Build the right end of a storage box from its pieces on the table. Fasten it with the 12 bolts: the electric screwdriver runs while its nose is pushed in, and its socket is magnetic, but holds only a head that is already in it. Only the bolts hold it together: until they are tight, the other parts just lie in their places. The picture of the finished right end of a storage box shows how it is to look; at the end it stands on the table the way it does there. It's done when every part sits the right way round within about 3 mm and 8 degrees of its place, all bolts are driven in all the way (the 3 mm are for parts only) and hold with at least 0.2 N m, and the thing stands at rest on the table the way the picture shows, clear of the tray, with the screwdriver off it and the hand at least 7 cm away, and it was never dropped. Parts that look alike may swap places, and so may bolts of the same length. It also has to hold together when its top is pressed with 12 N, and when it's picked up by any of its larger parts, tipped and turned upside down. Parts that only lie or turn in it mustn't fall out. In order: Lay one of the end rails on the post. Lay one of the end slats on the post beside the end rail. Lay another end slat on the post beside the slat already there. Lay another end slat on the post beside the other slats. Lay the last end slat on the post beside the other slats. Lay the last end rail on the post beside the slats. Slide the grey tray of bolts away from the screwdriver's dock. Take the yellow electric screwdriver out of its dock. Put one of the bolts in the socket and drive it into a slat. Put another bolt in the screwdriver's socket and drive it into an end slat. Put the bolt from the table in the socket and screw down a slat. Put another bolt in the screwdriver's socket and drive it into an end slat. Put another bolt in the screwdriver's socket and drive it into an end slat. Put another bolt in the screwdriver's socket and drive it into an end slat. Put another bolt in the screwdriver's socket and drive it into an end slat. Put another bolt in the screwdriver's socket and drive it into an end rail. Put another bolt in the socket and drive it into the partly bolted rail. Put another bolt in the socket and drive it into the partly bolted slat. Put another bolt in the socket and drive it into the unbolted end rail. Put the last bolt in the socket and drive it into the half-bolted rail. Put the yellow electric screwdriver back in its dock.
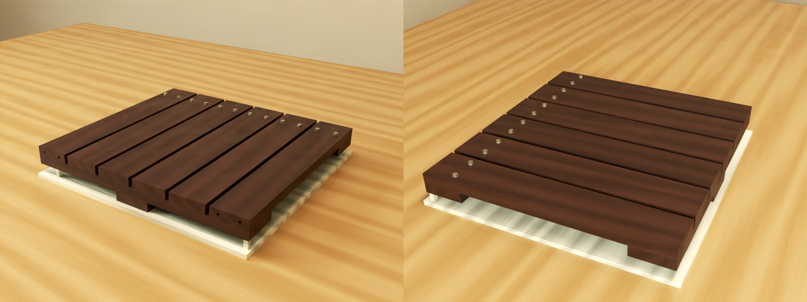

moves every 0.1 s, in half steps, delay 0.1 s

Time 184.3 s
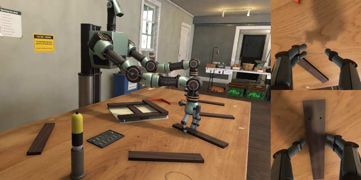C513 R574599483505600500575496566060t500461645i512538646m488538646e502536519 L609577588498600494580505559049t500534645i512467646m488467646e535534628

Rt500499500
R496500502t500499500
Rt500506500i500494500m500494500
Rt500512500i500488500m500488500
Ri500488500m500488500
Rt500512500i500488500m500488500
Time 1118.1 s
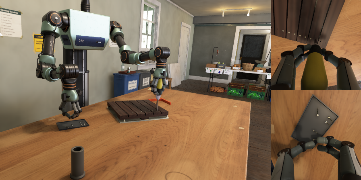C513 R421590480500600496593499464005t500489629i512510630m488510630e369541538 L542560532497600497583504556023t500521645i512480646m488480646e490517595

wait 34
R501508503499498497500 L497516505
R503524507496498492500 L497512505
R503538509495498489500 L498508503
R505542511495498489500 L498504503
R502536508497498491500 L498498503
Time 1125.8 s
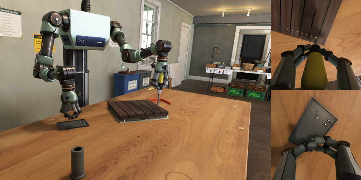C513 R422593482509599493594490466000t500496629i512504630m488502630e363542541 L543551531497600497582504557023t500521645i512480646m488480646e491514593

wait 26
Li500516494
hold
hold
hold
hold
hold
hold
hold
hold
hold
hold
hold
hold
hold
R506496502501504498500 L496494499496502502500
R519492501503514492500 L488490492492504509500
R540486501511532483500 L472484481481506518500
R562480501519552474500 L451474465467510531500
R578474502527564467500 L439474455460514538500
R588470501533570464500 L436476448455514542500
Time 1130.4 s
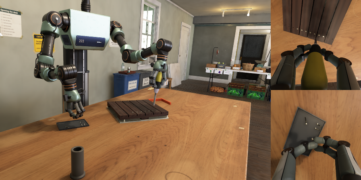C513 R431591482518598498582483446000t500496629i512504630m488502630e366542539 L537549526484597484583522551023t500521645i512480646m488480646e492515595

R588470501538570468500 L434488447453512541500
R588472501544570469500 L433498446452512540500
R588472501550568471500 L432508447449512541500
R588472498555564472500 L434516447448510538500
R585472499557558473500 L443518455455508532500
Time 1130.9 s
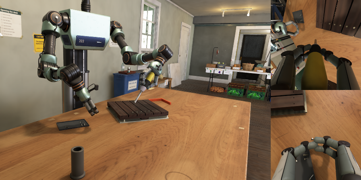C513 R456583483549587511528497404000t500496629i512504630m488502630e374540534 L519548511448571452571567522023t500521645i512481646m488480646e493519599

R583474502559554477500 L459514468467506524500
R577476508554544481500 L475506483481502514500
R565476514540532486500
R547478517526520491500
R526482515 L498496503498500499500
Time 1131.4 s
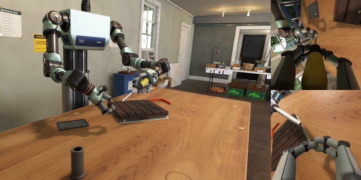C513 R478576483571567522489542410000t500496629i512503630m488502630e384537531 L510552503435546440557582501023t500521645i512481646m488480646e491521600

R511488509
hold
R499498502500500500500
hold
hold
hold
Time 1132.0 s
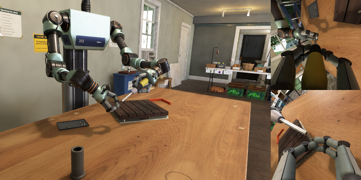C513 R482574485573564523486547413000t500496629i512503630m488502630e386537532 L510552503435546439558582500023t500521645i512481646m488480646e491521600

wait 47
R501496503501500503500
R501492503500498507500
R503486502501498513500
R506482502500498522500
R506478502501498524500
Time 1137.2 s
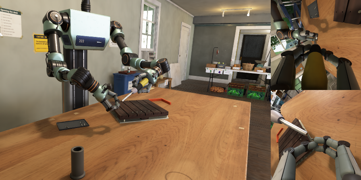C513 R482573485568569524484546413000t500496629i512503630m488502630e390535531 L510552503435546439558582500023t500521645i512481646m488480646e491521600

R505482503498498521500
R502486501498498513500
R502490504
R502494504
hold
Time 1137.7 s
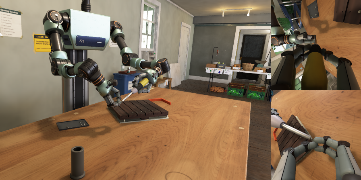C513 R484570485558578524479543412000t500496629i512503630m488502630e395533530 L510552503435546439558582500023t500521645i512481646m488480646e491521600

R501496503500500500500 Lt500480492
hold
R501498503
R499498504
hold
R499498504 Lt500479492
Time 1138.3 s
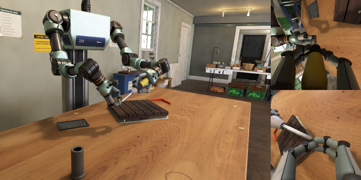C513 R484570485558578525479543412000t500496629i512503630m488502630e395533530 L510552503435546439558582500023t500521645i512481646m488480646e491521600

R501498503501498503500
R499498502501496506500
R499498502496496507500
R498498503483502503500
R498496503479504506500
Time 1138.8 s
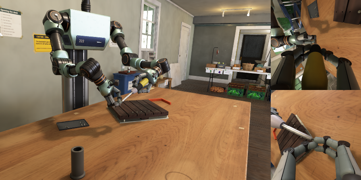C513 R484570485555580524479541411000t500496629i512503630m488502630e396533531 L510552503435546439558582501023t500521645i512481646m488480646e491521600

R499492502487494516500
R500492500492488519500
R502494501485496512500
R499496502481504504500
R498494503488502504500
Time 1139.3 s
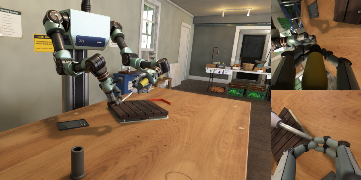C513 R484570485546587515479527406000t500496629i512503630m488502630e401532533 L510552503435546439558582501023t500521645i512481646m488480646e491521600

R498494503496496507500
R499496502
R499498502502500501500 Lt500479491
hold
R499496502500500500500
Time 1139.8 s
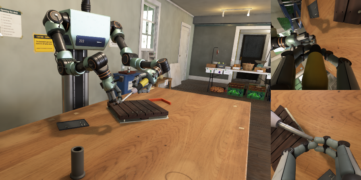C513 R484569485543590511478522405000t500496629i512503630m488502630e402533535 L510552503435546439558582500023t500521645i512481646m488480646e491521600

hold
hold
hold
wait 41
R498500503
Rt500503497i500498498m500499498
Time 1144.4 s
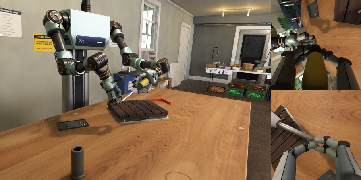C513 R484569485543590511478522405000t500496629i512503630m488502630e402533534 L510552503435546439558582500023t500521645i512481646m488480646e491521600

R499498502t500496500i500504500m500505500
Rt500490502i500509501m500510501
Rt500489502i500510501m500510501
Rt500491501i500508501
Rt500494500i500504500
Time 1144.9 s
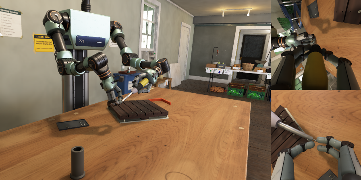C513 R484569485543590511478522405009t500486630i512512631m488512630e402533534 L510552503435546439558582500023t500521645i512481646m488480646e491521600

Rt500498499
Rt500501500
Rt500502500
hold
R498496503
R496492502
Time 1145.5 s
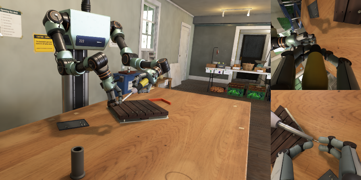C513 R484569485543590511478522405011t500485630i512514631m488513631e402533534 L510552503435546439558582500023t500521645i512481646m488480646e491521600

R491484499 L501496506
R484476499 L506496509503500499500
R470478502501502503500 L521496523511498495500
R457486507499504509500t500502500i500498500m500498500 L538494540519496489500
R443504513498504513500t500502498i500498499m500498499 L556494554526494483500
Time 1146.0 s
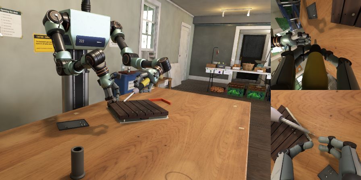C513 R478565485541591510476521405011t500486630i512514631m488513631e399534534 L515552507438553442561579507023t500521645i512481646m488480646e493521601

R433522518499506519500t500506496i500495497m500495497 L563492557528494483500
R421536517499508523500t500510494i500492496m500492496 L571490559531494482500
R413544519498510525500t500509495i500492496m500492496 L574490562532492481500
R413546522498510525500t500506497i500495498m500495498 L576490563532490478500
R418542522496510524500t500494505i500504503m500504503 L573492563532490478500
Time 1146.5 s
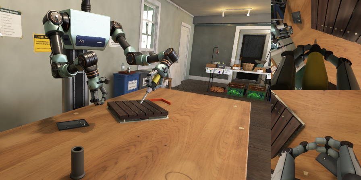C513 R459574489525597506467515407000t500495624i512506627m488506627e391539539 L532551522451575455571564530023t500521645i512481646m488480646e499518604

R415542523496510524500i500505504m500505504 L575490564532490478500
R413542522496510524500 L568492560530492479500
R417540519496508524500 L564494555528492480500
R426536518497508522500 L559500552525490481500
R441528516496508517500 L542508538518492483500
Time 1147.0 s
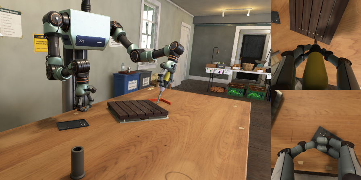C513 R435586495502600502456502410004t500489629i512510630m488510630e377544549 L553550539472593476577536552023t500521645i512481646m488480646e507512605

R456520512497506512500 L520516521511496491500
R474510507497502508500 L504516508
L496512502501500498500
L494506501
hold
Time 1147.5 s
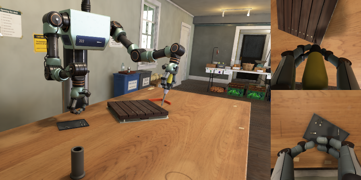C513 R429590496496600500454498411004t500489629i512510630m488510630e374545552 L556554541477595481578530555023t500521645i512481646m488480646e507513606

hold
hold
hold
hold
L499496502
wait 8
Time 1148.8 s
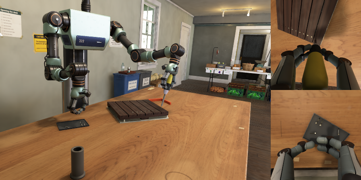C513 R429590496496600500454498411004t500489629i512510630m488510630e375545552 L556554541477595481578530555023t500521645i512481646m488480646e506513606

hold
hold
hold
hold
hold
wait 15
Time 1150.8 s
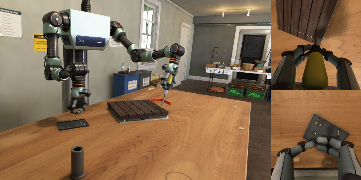C513 R429590496496600500454498411004t500489629i512510630m488510630e375545552 L556554541477595481578530555023t500521645i512481646m488480646e506513606

hold
hold
hold
hold
hold
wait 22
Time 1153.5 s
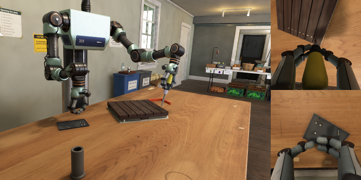C513 R429590496496600500454498411004t500489629i512510630m488510630e375545552 L556554541477595481578530555023t500521645i512481646m488480646e506513606

hold
hold
hold
hold
hold
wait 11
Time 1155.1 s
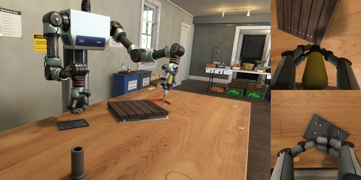C513 R429590496496600500454498411004t500489629i512510630m488510630e375545552 L556554541477595481578530555023t500521645i512481646m488480646e506513606

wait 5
R499500502
R502514501 L496498502501502498500
R506530499 L494502501
R507540497 L494506501501502498500
R507542500500498500500 L496504502
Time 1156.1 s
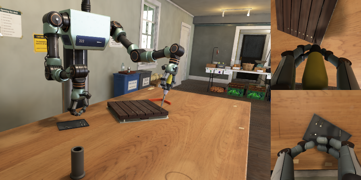C513 R430593496496600500454498411004t500489629i512510630m488510630e375545553 L556555541477596481578529554023t500521645i512481646m488480646e506513605

R504536501 L496502502
R502526501 L498500503
R498514499 L499500504
R496506499 L502498504
R494500494 L502498504
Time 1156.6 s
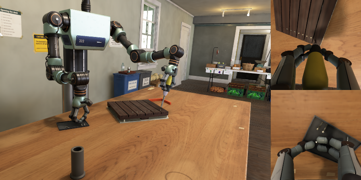C513 R431602495496600500455498411004t500489629i512510630m488510630e376545553 L555557541477596482579529554023t500521645i512481646m488480646e506514606

R492498490 L502496504
R492498487 L501498506
R492498487 L501496503502500497500t500478491
R492498487 L492494497504500493500
R492496490 L484492492507500490500
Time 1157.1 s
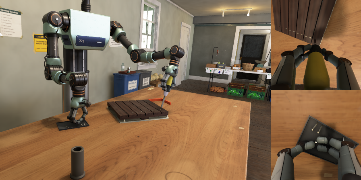C513 R430602492496600500455498411004t500489629i512510630m488510630e375545550 L556557542478596483579528554023t500521645i512481646m488480646e505514605

R493488496 L481494489511500488500i500515495
R493476503 L477494487512500486500
R491466506 L476494486512500486500
R487458506 L477496484512500486500
R484454506 L478496486512500486500
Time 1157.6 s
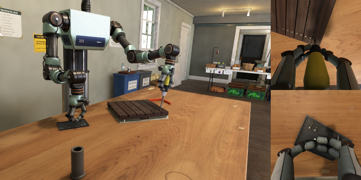C513 R428598492496600500455498411004t500489629i512510630m488510630e373545549 L552556538488599490581515556023t500521645i512481646m488480646e500515601

R486458507 L482496488509500487500
R491472506 L486496493506500492500
L492494497503500495500
L496494499
hold
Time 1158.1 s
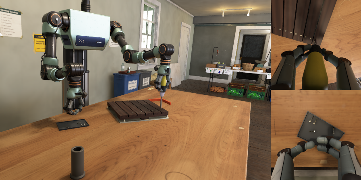C513 R426590493496600500455498411004t500489629i512510630m488510630e371544548 L548556535497600498582503557023t500521645i512481646m488480646e494515596

hold
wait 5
Lt500482493i500512496m500513496
L499498502502500501500t500487495i500509497m500509497
Lt500490496i500507498m500507498
L499498502t500492497i500505498m500506498
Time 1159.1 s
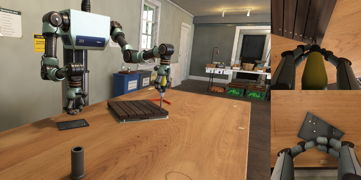C513 R426590493496600500455498411004t500489629i512510630m488510630e371544548 L548556535497600499582503557024t500521645i512480646m488479646e494515596

L498500503t500493498m500505499
L498500503t500494498i500504499
L498500503i500504499m500504499
Lt500495498i500503499
L499500502m500504499
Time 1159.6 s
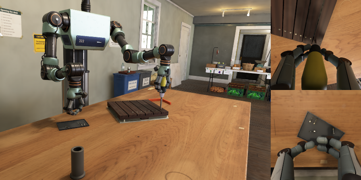C513 R426590493496600500455498411004t500489629i512510630m488510630e371544548 L548557535497600499582503557025t500521645i512479647m488478647e494515596

hold
L499500502t500497499i500502499m500502499
Lt500499500i500501500m500501500
L498500503t500501500i500499500m500499500
R499498502
hold
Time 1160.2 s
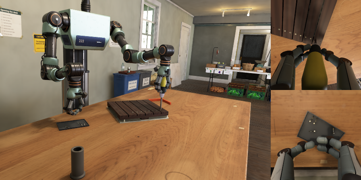C513 R426590493496600500455498411004t500489629i512510630m488510630e371544548 L548557535497600499582503557028t500523645i512479646m488477647e494515596

L498498503
Lt500499500
hold
L499498502m500501500
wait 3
Lt500499500
L499500502t500495499i500504499m500504499
L499504502t500486495i500510497m500511497
L499508502t500479491i500516494m500517494
L498512503t500479491i500516494m500517494
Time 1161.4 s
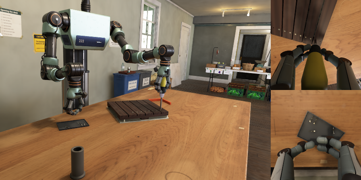C513 R425590493496600500455498411004t500489629i512510630m488510630e371544548 L548558535497600499582503557025t500521645i512480646m488479646e494515596

L499512504t500479491i500516494m500517494
L499512504i500516495
L499512502
L499514502
hold
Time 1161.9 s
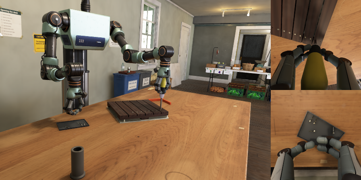C513 R425590493496600500455498411004t500489629i512510630m488510630e371544548 L548559535497600498582503557023t500520645i512481646m488479646e494515596

L499516504
hold
L499516504
hold
L498518503
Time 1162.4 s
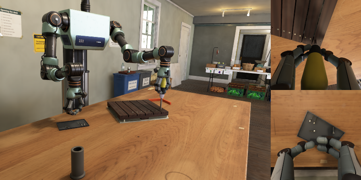C513 R425590493496600500455498411004t500489629i512510630m488510630e371544548 L548559535497600498582503557023t500520644i512481646m488479646e494515596

hold
hold
hold
hold
hold
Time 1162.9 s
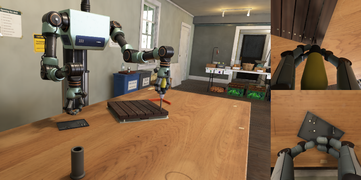C513 R425590493496600500455498411004t500489629i512510630m488510630e371544548 L548559535497600499582503557023t500520644i512481646m488479646e494515596

L499518504
hold
hold
hold
hold
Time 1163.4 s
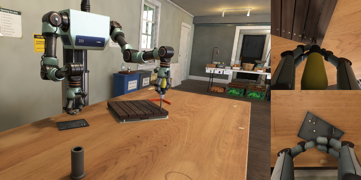C513 R425590493496600500455498411004t500489629i512510630m488510630e371544548 L548559535497600498582503557023t500520644i512481646m488479646e494514596

hold
L498518503
hold
hold
hold
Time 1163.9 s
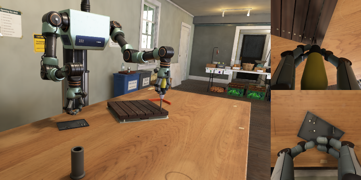C513 R425590493496600500455498411004t500489629i512510630m488510630e371544548 L548560535497600499582503557023t500520644i512481646m488479646e494514596

L498518506
hold
hold
L498518503
hold
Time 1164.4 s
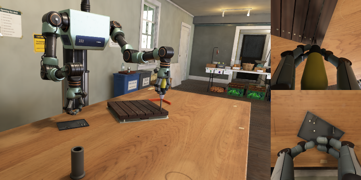C513 R425590493496600500455498411004t500489629i512510630m488510630e371544548 L548560535497600498582503557023t500520644i512481646m488479646e494515596

L498518503
hold
hold
L499518504
hold
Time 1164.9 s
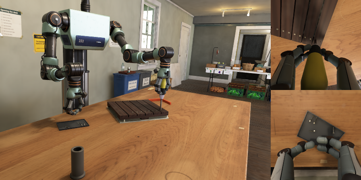C513 R425590493496600500455498411004t500489629i512510630m488510630e371544548 L548560535497600499582503557023t500520644i512481646m488479646e494515596

hold
L498518503
hold
hold
L498518506
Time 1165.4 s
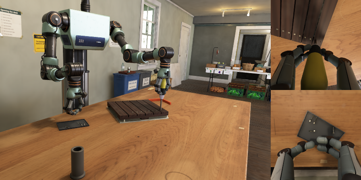C513 R425590493496600500455498411004t500489629i512510630m488510630e371544548 L548560535497600499582503557023t500520644i512481646m488479646e494515596

hold
L499518504
L498518503
hold
hold
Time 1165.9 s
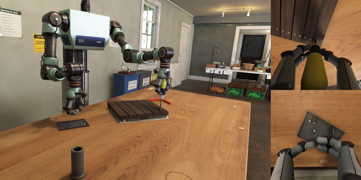C513 R425590493496600500455498411004t500489629i512510630m488510630e371544548 L548560535497600498582503557023t500520644i512480646m488479646e494515596

L499520504
hold
L499518504
hold
hold
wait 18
